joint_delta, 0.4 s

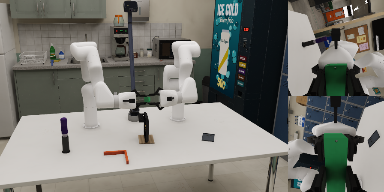R joints 43 -4 -32 144 97 81 -67, 414 -26 287, 1 100 0, 26 0 -97, 32. L joints 11 2 -1 137 98 83 -64, 450 20 297, 0 -100 0, -26 0 97, 39. Camera 1999 -380 785, -94 21 -28, 22 98 0

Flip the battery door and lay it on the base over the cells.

R500500500500499500500490 L497499497501496504501510
